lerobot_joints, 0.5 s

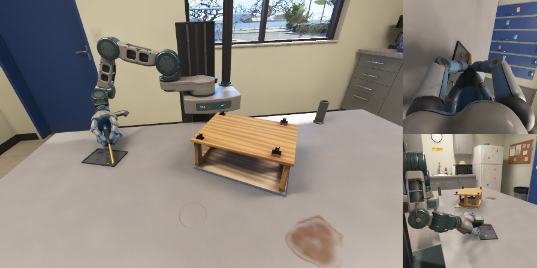R joints 93 0 66 100 -71 25 -40, 332 -437 55, 87 29 -39, 49 -59 65, 19, tips 0 -20 155, 20 0 155, 0 19 155, -19 0 155. Torso joints 556. Base. Camera 1025 -125 448, -86 10 -51, 14 99 -4
{"j1.pos": 92.5, "j2.pos": 0.4, "j3.pos": 66.2, "j4.pos": 100.2, "j5.pos": -70.6, "j6.pos": 25.0, "j7.pos": -39.9, "grip.pos": 12, "thumb_x.pos": 0.0, "thumb_y.pos": -19.5, "thumb_z.pos": 155.4, "index_x.pos": 19.7, "index_y.pos": 0.0, "index_z.pos": 155.3, "middle_x.pos": 0.0, "middle_y.pos": 18.8, "middle_z.pos": 155.2, "ring_x.pos": -18.8, "ring_y.pos": 0.0, "ring_z.pos": 155.2, "t1.pos": 555.5, "forward.pos": 0.0, "left.pos": 0.0, "turn_left.pos": 0.0}

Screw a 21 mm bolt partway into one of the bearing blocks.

{"j1.pos": 92.7, "j2.pos": 0.3, "j3.pos": 65.2, "j4.pos": 101.4, "j5.pos": -70.5, "j6.pos": 24.6, "j7.pos": -39.8, "grip.pos": 3, "thumb_x.pos": 1.0, "thumb_y.pos": 0.5, "thumb_z.pos": 143.4, "index_x.pos": -14.9, "index_y.pos": -1.0, "index_z.pos": 130.9, "middle_x.pos": 5.0, "middle_y.pos": -12.1, "middle_z.pos": 134.2, "ring_x.pos": 15.1, "ring_y.pos": 0.0, "ring_z.pos": 130.2, "t1.pos": 555.7, "forward.pos": 0.1, "left.pos": 0.0, "turn_left.pos": 0.0}
